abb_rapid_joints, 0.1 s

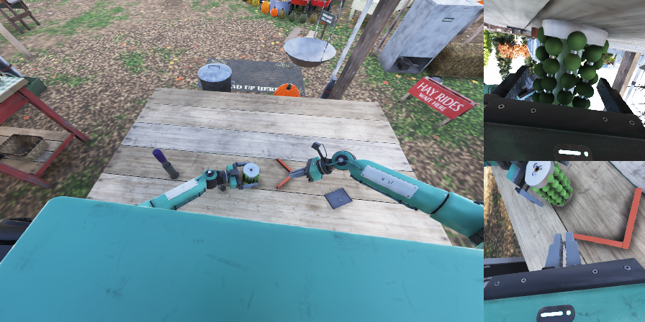R joints 41 57 -72 104 -79 45 -36, 480 -179 140, 0 71 -70, 87 -34 -35, 6. L joints 12 28 -50 87 -54 27 -104, 497 3 71, 34 -92 -18, 94 35 0, 110. Torso joints 775. Base. Camera 123 7 791, 52 7 -85, 12 -99 0
T_ROB_R: MoveAbsJ [41.0,57.1,-72.0,104.5,-78.9,45.4,-35.9], vmax, fine, tool0;
T_ROB_R: g_MoveTo 6.1;
T_ROB_L: MoveAbsJ [12.1,28.3,-50.3,86.9,-53.6,26.9,-104.3], vmax, fine, tool0;
T_ROB_L: g_MoveTo 109.7;
Set_torso [774.8];
Set_base [0.0,0.0,0.0];

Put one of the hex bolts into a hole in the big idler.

T_ROB_R: MoveAbsJ [38.1,53.6,-68.9,102.8,-72.6,44.1,-46.9], vmax, fine, tool0;
T_ROB_R: g_MoveTo 0.0;
T_ROB_L: g_MoveTo 110.0;
